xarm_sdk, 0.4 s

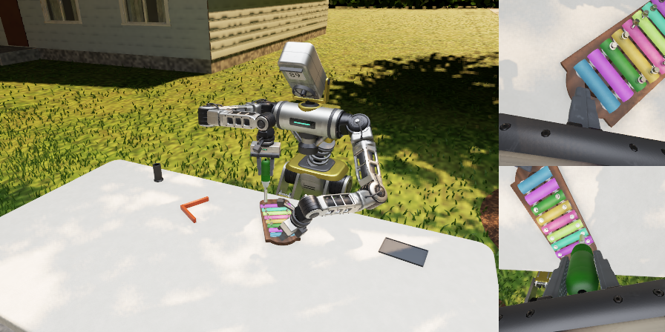R 347 -40 195, 0 0 -100, 38 -92 0, 36. L 483 115 29, -12 -52 -85, -97 23 0, 0. Base. Camera 1456 612 835, -75 -50 -43, -54 84 -2
right.set_servo_cartesian([346.5, -39.8, 194.7, -179.9, 0.1, 22.5])
right.set_gripper_position(279)
left.set_servo_cartesian([483.3, 114.6, 29.5, -179.8, -32.3, -103.5])
left.set_gripper_position(0)
base.move(0.0, 0.0, 0.0)

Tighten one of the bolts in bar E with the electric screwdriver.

right.set_servo_cartesian([361.3, -28.9, 187.8, -179.9, 0.1, 48.9])
right.set_gripper_position(202)
left.set_servo_cartesian([483.1, 114.7, 25.5, -180.0, -32.1, -103.4])
